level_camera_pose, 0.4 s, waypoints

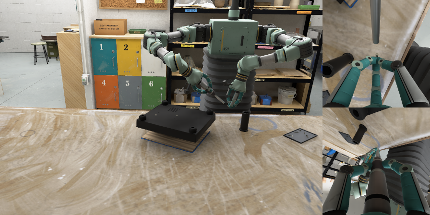R 254 434 1338, 75 62 22, -24 -5 97, 23, tips 0 -18 145, 21 11 146, -14 8 145. L 396 546 1384, -26 96 -8, -71 -13 69, 0, tips 0 4 146, 4 -1 146, -5 -4 146. Base. Camera 641, 0 38 93, 100 -1 0
R564608585575562522476495597023t500500500i500500500m500500500 L599636596474596492429487569000t500500500i500500500m500500500 B500500500

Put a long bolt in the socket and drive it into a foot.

R567611587575563521476497597022t499529481i459477468m537483469 L599636596474596492429487569051t500469476i464520462m538522461
